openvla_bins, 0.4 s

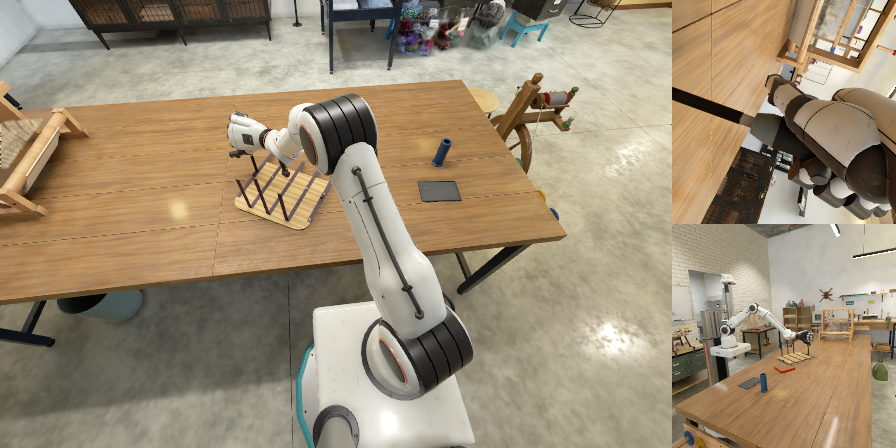R -321 -350 971, -18 -60 78, -98 11 -14, 0, tips 92 136 113, 31 50 89, 7 53 78, -17 56 71, -41 64 74. Base. Camera 789, 0 -53 -85

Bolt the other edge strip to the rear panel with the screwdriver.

128 128 129 127 128 130 0 128 128 128 128 128 128 128 128 128 128 128 128 128 128 128 128 128 128
